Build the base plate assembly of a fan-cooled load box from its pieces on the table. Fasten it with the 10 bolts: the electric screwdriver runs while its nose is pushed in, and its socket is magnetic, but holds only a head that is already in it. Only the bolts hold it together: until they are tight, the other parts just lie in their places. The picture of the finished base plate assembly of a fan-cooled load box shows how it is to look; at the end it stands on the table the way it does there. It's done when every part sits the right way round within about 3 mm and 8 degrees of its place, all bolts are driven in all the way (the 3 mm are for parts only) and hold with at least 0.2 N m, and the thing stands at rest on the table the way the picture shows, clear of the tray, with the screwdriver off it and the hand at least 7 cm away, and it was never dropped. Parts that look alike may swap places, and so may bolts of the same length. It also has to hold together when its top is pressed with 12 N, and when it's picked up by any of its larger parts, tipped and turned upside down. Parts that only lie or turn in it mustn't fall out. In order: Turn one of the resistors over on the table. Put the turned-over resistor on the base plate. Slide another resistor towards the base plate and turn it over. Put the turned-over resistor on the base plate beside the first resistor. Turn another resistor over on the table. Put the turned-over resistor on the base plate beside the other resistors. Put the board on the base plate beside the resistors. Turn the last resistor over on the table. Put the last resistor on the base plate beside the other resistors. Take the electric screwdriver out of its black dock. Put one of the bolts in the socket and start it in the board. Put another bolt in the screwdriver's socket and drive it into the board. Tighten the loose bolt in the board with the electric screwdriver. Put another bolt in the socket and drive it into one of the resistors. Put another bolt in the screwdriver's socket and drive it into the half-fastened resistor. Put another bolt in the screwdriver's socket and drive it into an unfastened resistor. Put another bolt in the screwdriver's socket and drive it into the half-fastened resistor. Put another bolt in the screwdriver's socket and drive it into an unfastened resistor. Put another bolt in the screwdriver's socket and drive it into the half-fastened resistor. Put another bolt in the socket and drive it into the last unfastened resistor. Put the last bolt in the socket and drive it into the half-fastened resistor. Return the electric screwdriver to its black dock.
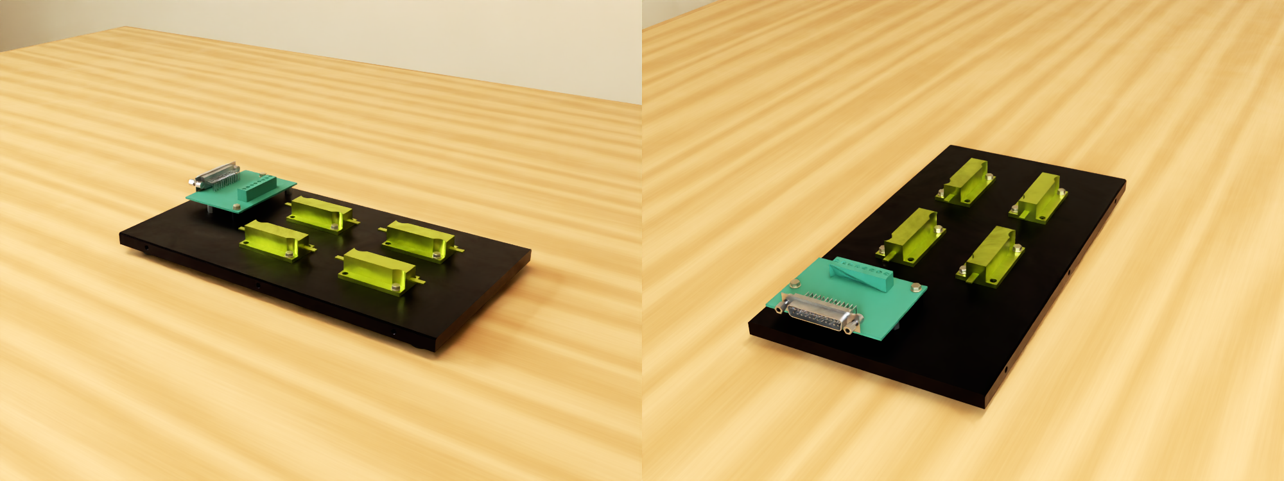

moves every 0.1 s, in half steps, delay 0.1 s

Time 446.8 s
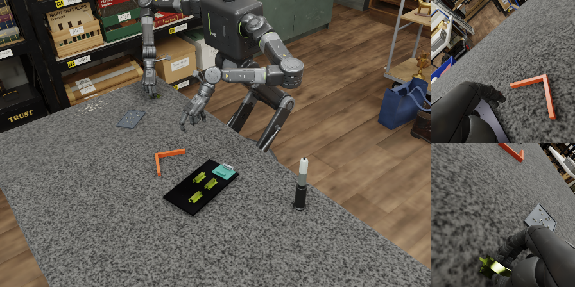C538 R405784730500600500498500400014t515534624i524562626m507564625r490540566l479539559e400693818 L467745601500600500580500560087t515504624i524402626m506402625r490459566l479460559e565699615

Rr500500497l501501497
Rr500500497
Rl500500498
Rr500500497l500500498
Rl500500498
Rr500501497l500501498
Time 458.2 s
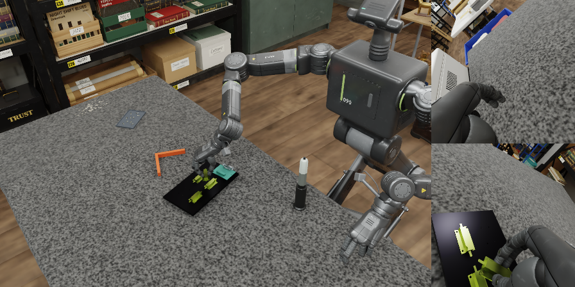C538 R477767549500600500400500504012t514534624i523558625m507564626r490543556l478542551e513696625 L590745437500600500579500561087t515504624i524402626m506402625r490459566l479460559e688699452

R459496485500540500500
R457496485500540500500e502502437
R457496487500540502500
R455494487500540502500
R455498487500540500500
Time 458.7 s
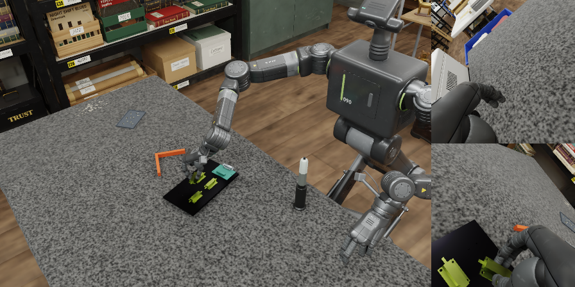C538 R466767545500600500408500539012t514534624i523558625m507564626r490543556l478542551e513697610 L590745437500600500579500561087t515504624i524402626m506402625r490459566l479460559e688699452

R457504485500538500500
R462522488500532502500
R472538492500524502500
R486540498500514502500
R496532503
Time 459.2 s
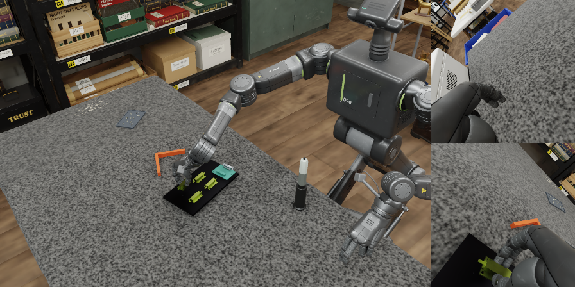C538 R457773541500600501422500563012t514534624i523558625m507564626r490543556l478542551e518702592 L590745437500600500579500561087t515504624i524402626m506402625r490459566l479460559e688699452

R499516504
hold
hold
hold
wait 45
R502502502500502500500
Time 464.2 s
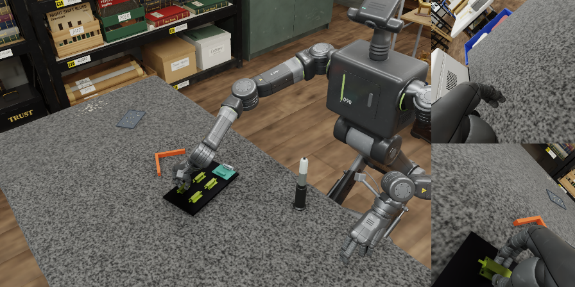C538 R456776542500600501423499563012t514534624i523558625m507564626r490543556l478542551e519705589 L590745437500600500579500561087t515504624i524402626m506402625r490459566l479460559e688699452

R503510504502508502500
R503516504503512504500
R503516504503510504500
R503514504503506504500
R501510504
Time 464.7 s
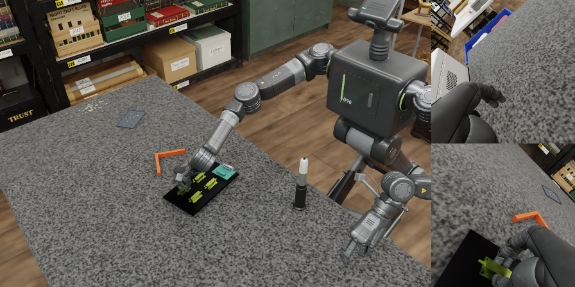C538 R456779542498600503427497568012t514534624i523558625m507564626r490543556l478542551e521707585 L590745437500600500579500561087t515504624i524402626m506402625r490459566l479460559e688699452

R501504504
hold
hold
hold
hold
hold
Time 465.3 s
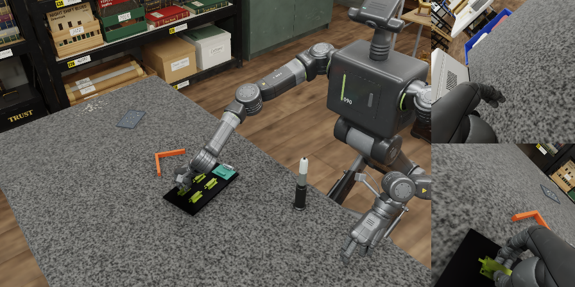C538 R457780542497600503427496569003t515540622i523557624m506559623r490543556l478542551e522708584 L590745437500600500579500561087t515504624i524402626m506402625r490460566l479460560e688699452

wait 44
R499500506
R499496506
hold
hold
R501496504t501511496
R501498504
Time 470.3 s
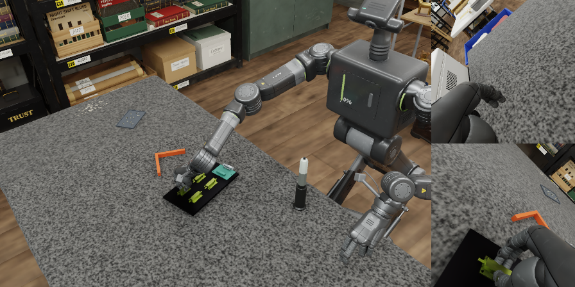C538 R457779542497600503427496569003t515540622i523557624m506559623r490543556l478542551e522708584 L590745437500600500579500561087t515504624i524402626m506402625r490460566l479460560e688699452

R501500504
R501504504
R499506504
R499506504
R499506504
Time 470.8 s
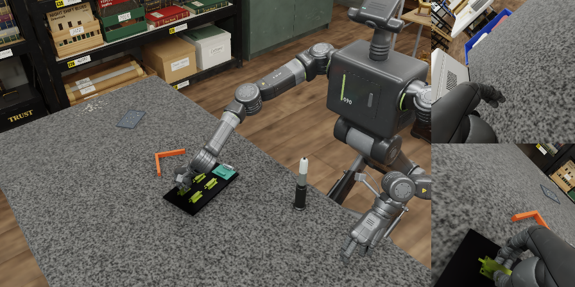C538 R457780542497600503427496569003t515540622i523557624m506559623r490543556l478542551e522708584 L590745437500600500579500561087t515504624i524402626m506402625r490460566l479460560e688699452

hold
R501506504m500496499
hold
hold
R501504506
R499504506
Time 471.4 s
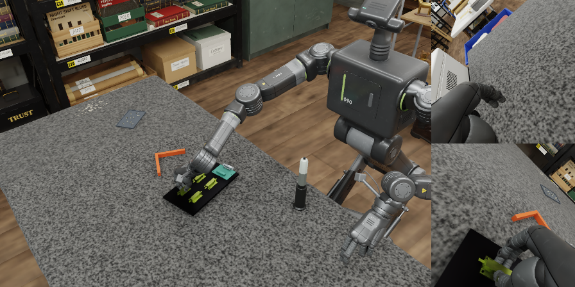C538 R457780542497600503427496569003t515540622i523557624m507559624r490543556l478542551e522708584 L590745437500600500579500561087t515504624i524402626m506402625r490460566l479460560e688699452

hold
hold
hold
hold
hold
hold
hold
hold
hold
hold
hold
hold
hold
hold
hold
hold
hold
hold
Rm499495498
hold
hold
hold
R501506506
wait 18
Ri500495499
hold
hold
hold
hold
hold
hold
hold
Ri499494498
hold
R501504506
R501500506
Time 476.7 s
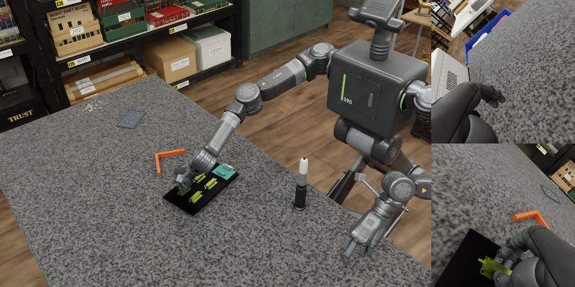C538 R457780542497600503427496568003t515540622i524557625m506558624r490543556l478542551e522708584 L590745437500600500579500561087t515504624i524402626m506402625r490460566l479460560e688699452

R501498504
R501496504
hold
hold
R501498504
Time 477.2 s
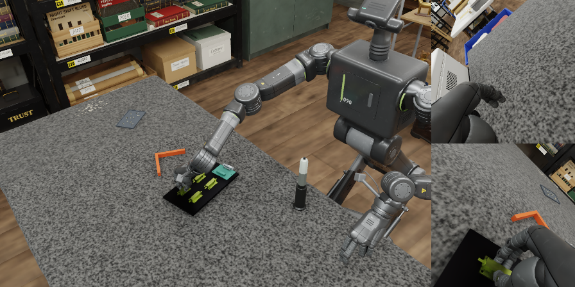C538 R457779542497600503427496569003t516539622i524557625m506558624r490543556l478542551e522708585 L590745437500600500579500561087t515504624i524402626m506402625r490460566l479460560e688699452

R501502504
R501504504
R501506504
R501506504
R500506502
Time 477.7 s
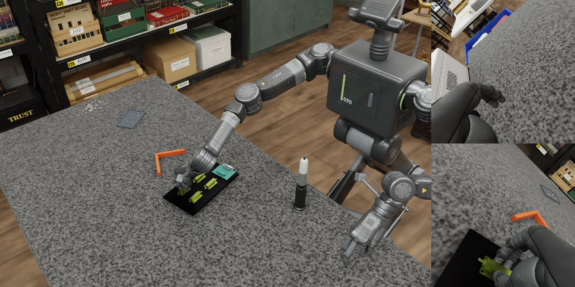C538 R457780542497600503427496569003t516539622i524557625m506558624r490543556l478542551e522708584 L590745437500600500579500561087t515504624i524402626m506402625r490460566l479460560e688699452

hold
hold
R503504504
hold
R501504506
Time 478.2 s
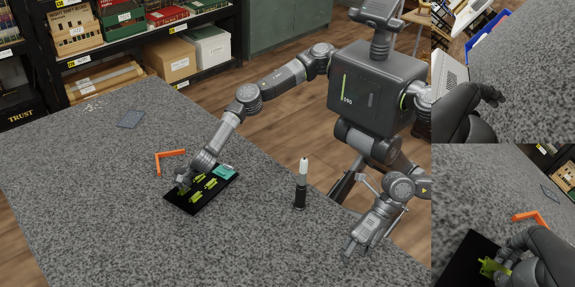C538 R457780542497600503427496569003t515539622i524557625m506558624r490543556l478542551e522708584 L590745437500600500579500561087t515504624i524402626m506402625r490460566l479460560e688699452

R499504506
R499504504
hold
R500506502
hold
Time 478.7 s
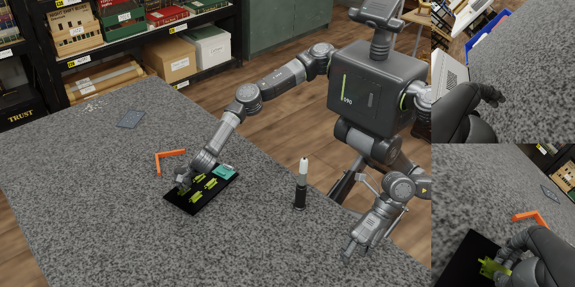C538 R457780542497600503427496569003t515539622i524557625m506558624r490543556l478542551e522708584 L590745437500600500579500561087t515504624i524402626m506402625r490460566l479460560e688699452

Ri498494498
Rt502512496
Ri499494498
R501506504
R500498502500500500500
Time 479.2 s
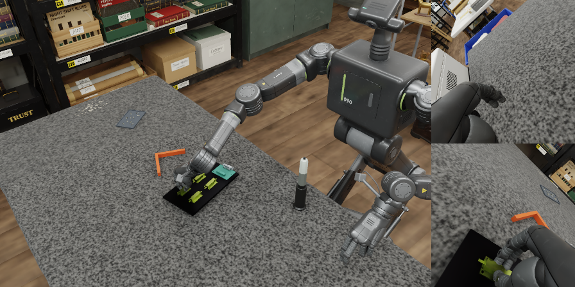C538 R457779542497600503427495569005t515538623i523557625m506559624r490543556l478542551e522708584 L590745437500600500579500561087t515504624i524402626m506402625r490460566l479460560e688699452

R500500502
hold
hold
Rt501512496
hold
hold
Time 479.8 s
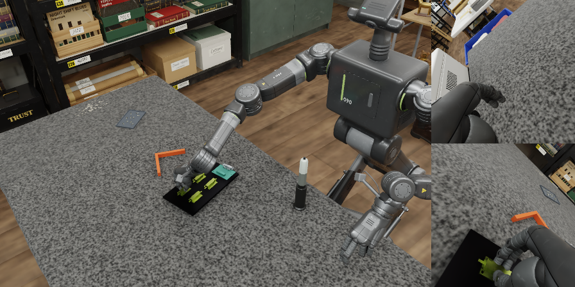C538 R456779542497600503427495569003t516539623i524557625m506558624r490543556l478542551e522708584 L590745437500600500579500561087t515504624i524402626m506402625r490460566l479460560e688699452

hold
Rt501513496i499493498m500494498
hold
hold
Rt501513495
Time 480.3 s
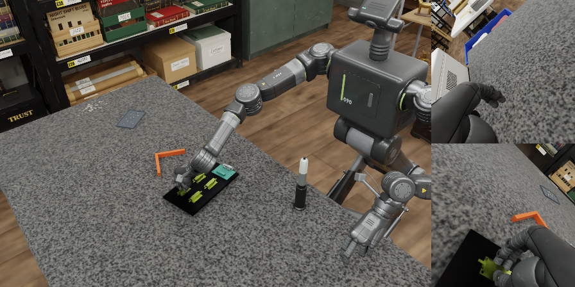C538 R456779542497600504427495569003t515539623i524556625m506558624r490543556l477542551e522708584 L590745437500600500579500561087t515504624i524402626m506402625r490460566l479460560e688699452

Ri498493497
hold
hold
Rt502513495
hold
hold
hold
hold
hold
hold
hold
hold
Ri499494498
hold
hold
hold
hold
hold
hold
Rt502514494
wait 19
R502488500
R504474497500500502500
R502474498t502513495
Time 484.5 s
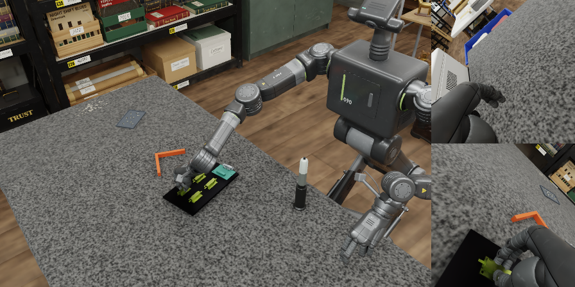C538 R457779542497600504427495569002t516540623i524557625m506559625r490543556l478542551e522708584 L590745437500600500579500561087t515504624i524402626m506402625r490460566l479460560e688699452

R502484502
hold
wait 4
R500498502
hold
Rm500493496
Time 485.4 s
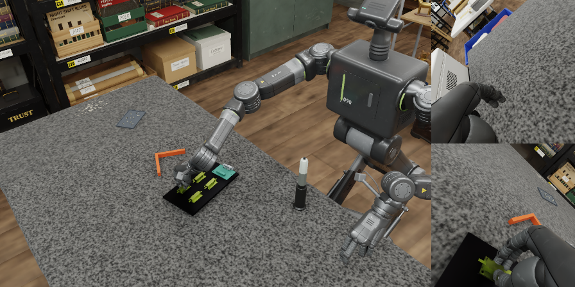C538 R457776541496600504427494569002t516540623i524557625m506558625r490543556l478542551e521706585 L590745437500600500579500561087t515504624i524402626m506402625r490460566l479460560e688699452

hold
hold
Rm499493497
hold
hold
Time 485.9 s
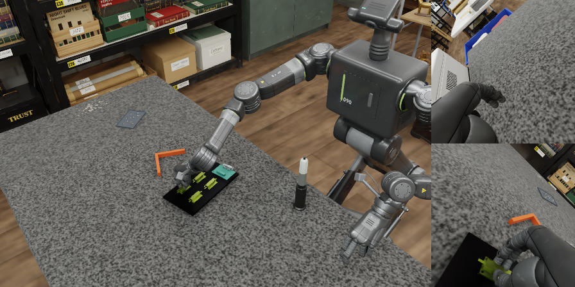C538 R457776541496600504427494569002t516540623i524557625m506558624r490543556l478542551e521706585 L590745437500600500579500561087t515504624i524402626m506402625r490460566l479460560e688699452

hold
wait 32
R501504504
R499512504498500502500
R499518506499498504500
R499516506
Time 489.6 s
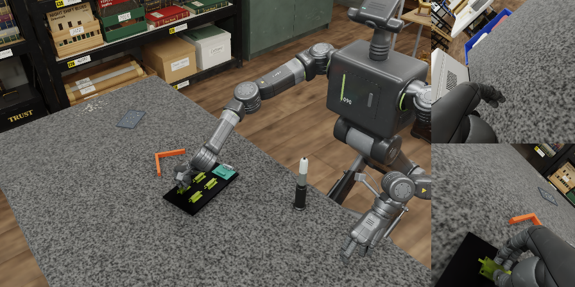C538 R457777541495600504427494569002t516540623i524557625m506558624r490543556l478542551e521707585 L590745437500600500579500561087t515504624i524402626m506402625r490460566l479460560e688699452

R499512504
R498508502
hold
R500506502500500500500
hold
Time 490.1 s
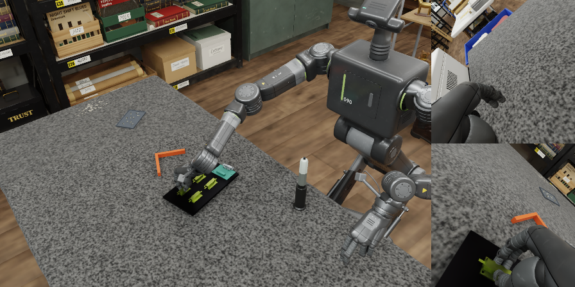C538 R456779542494600503427493568002t515540623i524557625m506558624r490543556l478542551e522708585 L590745437500600500579500561087t515504624i524402626m506402625r490460566l479460560e688699452

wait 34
Rt503512496
hold
hold
Rt503513495
hold
hold
hold
hold
hold
hold
hold
hold
hold
R501502504
R501498504
R501496504
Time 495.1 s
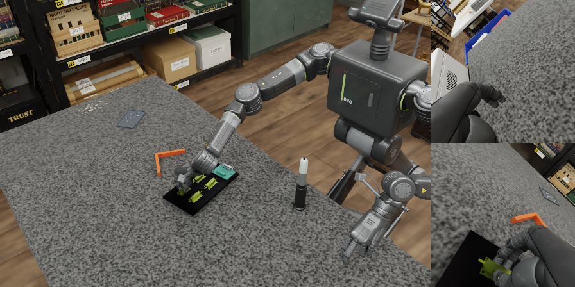C538 R456779542493600503427493568003t516540623i524557625m506558624r490543556l478542551e522708585 L590745437500600500579500561087t515504624i524402626m506402625r490460566l479460560e688699452

R501494504
hold
R503496504
R504500501
R502504502
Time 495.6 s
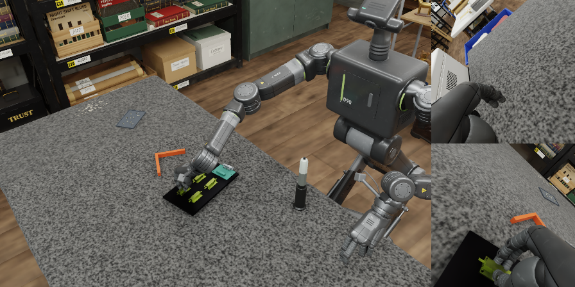C538 R457779542494600503427493568003t516540623i524557625m506558624r490543556l478542551e521708586 L590745437500600500579500561087t515504624i524402626m506402625r490460566l479460560e688699452

R502506502
R500506502
R500506502
Rt502513495
hold
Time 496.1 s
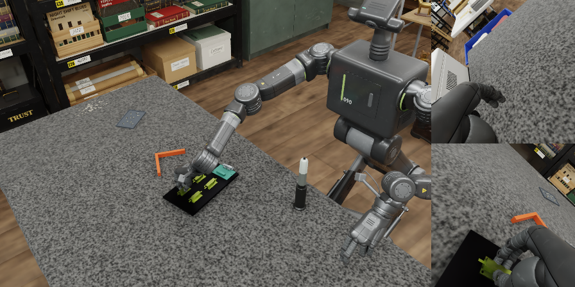C538 R457779542493600503427493568003t516540623i524557625m506558624r490543556l478542551e522708585 L590745437500600500579500561087t515504624i524402626m506402625r490460566l479460560e688699452

hold
hold
Rt502513495
hold
hold
hold
hold
hold
hold
hold
hold
hold
hold
hold
hold
hold
hold
hold
hold
Rt501513495
hold
hold
hold
hold
Rt502513495
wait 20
Rt501511496i499495498m500494497
Rt501505498i500498499m500497499
Rt500499500i500501500m500501500
Rt500498500i500502500m500501500
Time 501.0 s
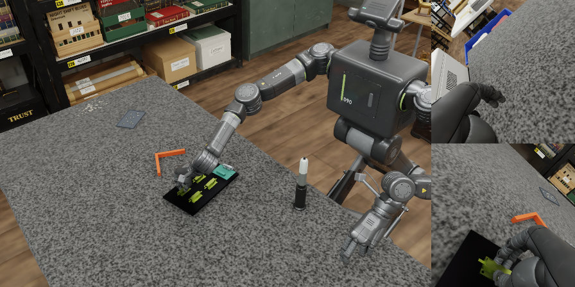C538 R456779542493600503427493568004t516539623i524558625m506559624r490543556l478542551e522709585 L590745437500600500579500561087t515504624i524402626m506402625r490460566l479460560e688699452

Rt500496500i500504500m500503500r500499501l500499501
Rt500496500i500504500m500503500
hold
Rt500496501m499500500r500500501
Rt500494501i500502500m500501500l500500501
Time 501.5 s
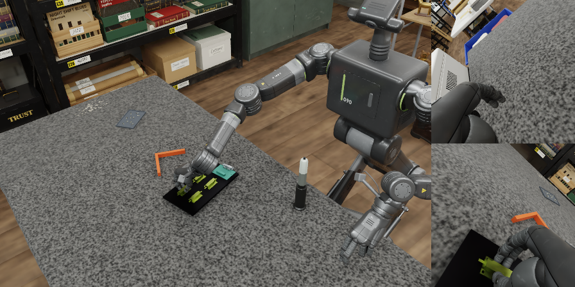C538 R456780542494600503427493568011t516536622i524563625m506563625r490542556l478541552e522709585 L590745437500600500579500561087t515504624i524402626m506402625r490460566l479460560e688699452

Rt499488502i500506500m500505500r500499505l501499504
Rt499485502r500498506l501498505
Rt499484502r500498507l501498505
Rt500495501i500501500m500502501l500499504
R502496502t500492501i500505500m500506501r500500503
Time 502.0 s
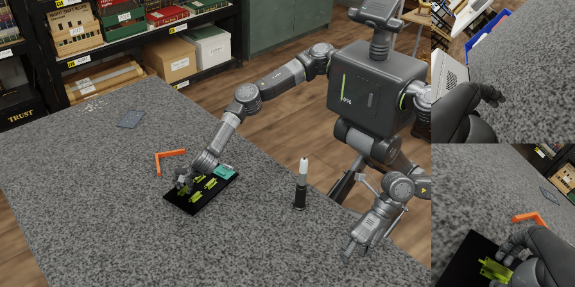C538 R456780542494600503427493568029t515524624i524568625m506567625r490540564l479539557e522709585 L590745437500600500579500561087t515504624i524402626m506402625r490460566l479460560e688699452

R502492502t500495501i500502500m500503501
R501486504t500490500i500507500m500507500r500500501l500500501
R499476504t500495500m500505500
R501472504t500499500
R500474502t500502500
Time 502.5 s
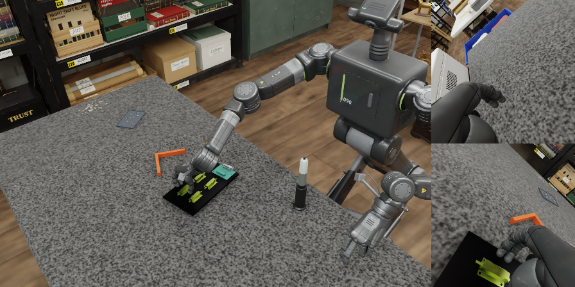C538 R457777542494600503427493568045t515515625i524575625m506575626r490540566l479539559e521708587 L590745437500600500579500561087t515504624i524402626m506402625r490460566l479460560e688699452

R500480502
R502486500
R502492502
hold
hold
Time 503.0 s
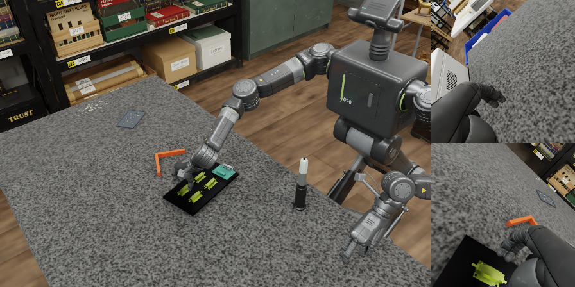C538 R457773542494600504427493568044t515517625i524576625m506576626r490540566l479539560e520705588 L590745437500600500579500561087t515504624i524402626m506402625r490460566l479460560e688699452

hold
hold
R500498502
hold
hold
hold
R500498502
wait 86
Li500499500
Lt500503500i499497500m500498500r499502510l500502503
Lt501505499i498494499m499495500r498493535l501503521
Lt501507499i498494499m498492500r497468553l497482544
Li498496499m498493500r498440544l491448543
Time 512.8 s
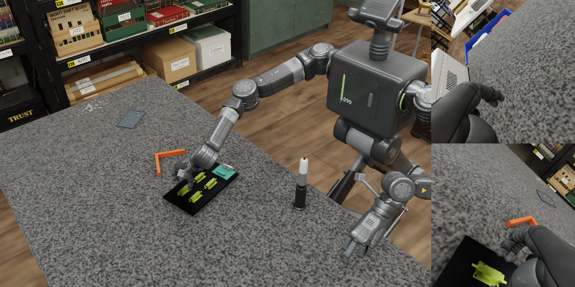C538 R457773542494600503427493568044t515517625i524576625m506576626r490540566l479539560e520705588 L590745437500600500579500561095t515508624i522397625m506399625r490460589l480465572e688699452

Lr498445522l490436522
Lr501467503l495457502
Lr500486498l500478493
Lr500491499
hold
